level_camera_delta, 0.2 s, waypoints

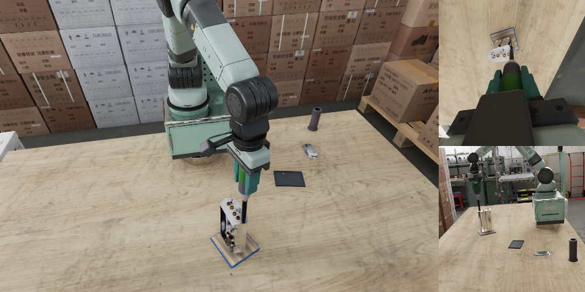R 55 477 424, 0 100 0, 48 0 -88, 36. Camera 800, -1 65 76, 100 1 0

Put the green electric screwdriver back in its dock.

R500480500500499501465
